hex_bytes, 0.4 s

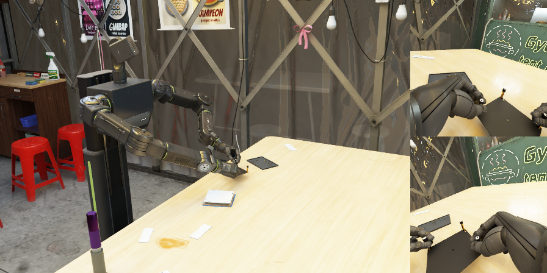R 97 781 1850, 25 62 74, 95 0 -32, 0, tips 12 33 104, 20 40 104, 5 41 105, -8 35 49, -18 34 45. L 111 780 1968, 23 62 -75, -96 0 -30, 0, tips 13 -33 105, 20 -45 105, 5 -46 105, -8 -34 50, -18 -34 45. Base. Camera 837, -1 31 95, 100 5 0

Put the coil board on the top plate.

6B189B55963E80A965FFF800800800800800800800800800800800800800800800A5D830A2F63F80F96DFEF800800800800800800800800800800800800800800800800800800
